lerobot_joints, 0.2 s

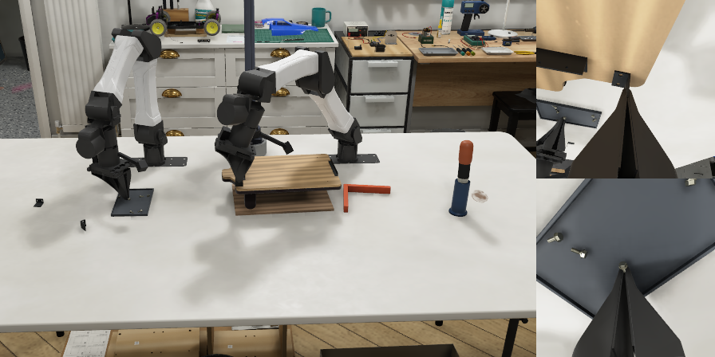R joints -22 -1 130 50 88 100, 310 -350 15, 1 3 -100, 85 -53 -1, 2. L joints 42 41 52 70 74 -42, 402 -36 110, 2 -40 -92, 100 6 -1, 0. Camera 1876 -40 835, -90 5 -44, 5 100 0
{"right_j1.pos": -22.3, "right_j2.pos": -0.5, "right_j3.pos": 130.4, "right_j4.pos": 50.4, "right_j5.pos": 88.1, "right_j6.pos": 99.6, "right_grip.pos": 2, "left_j1.pos": 42.1, "left_j2.pos": 40.5, "left_j3.pos": 52.2, "left_j4.pos": 70.2, "left_j5.pos": 73.7, "left_j6.pos": -41.6, "left_grip.pos": 1}

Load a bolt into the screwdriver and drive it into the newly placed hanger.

{"right_j1.pos": -22.3, "right_j2.pos": -0.5, "right_j3.pos": 130.4, "right_j4.pos": 50.4, "right_j5.pos": 88.1, "right_j6.pos": 99.6, "right_grip.pos": 0, "left_j1.pos": 42.1, "left_j2.pos": 40.5, "left_j3.pos": 52.2, "left_j4.pos": 70.3, "left_j5.pos": 73.7, "left_j6.pos": -41.6, "left_grip.pos": 0}
